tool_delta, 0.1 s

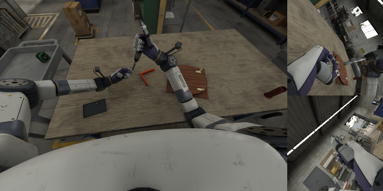R -53 241 415, -81 -41 -42, -34 -27 90, 0, tips 68 94 80, 22 35 65, 5 32 59, -12 29 55, -28 36 67. L -75 475 439, 98 -12 -13, -15 -19 -97, 0, tips 18 -40 106, 19 -52 108, 6 -44 66, -10 -42 59, -21 -41 53. Base. Camera 605, 0 87 50, 100 0 0

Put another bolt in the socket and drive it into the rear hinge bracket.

R501500501500500500500t496502500i500500496m499504498r500502497l500501497 L500500500t501496498i500503498m500500500r499500500l500500500 B500500500
